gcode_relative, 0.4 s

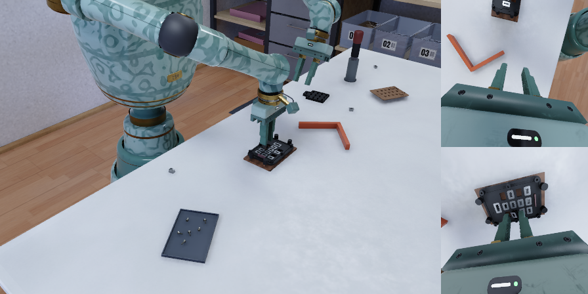R 452 67 807, 0 -2 -100, 5 -100 2, 19. L 413 300 900, 0 -43 -90, -100 1 0, 32. Base. Camera 1016 -773 1446, -55 62 -55, 75 66 0

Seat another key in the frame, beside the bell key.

T1 G91 G1 X-2.1 Y1.8 Z-4.3 A-4.6 B-0.3 C3.8 S18.5
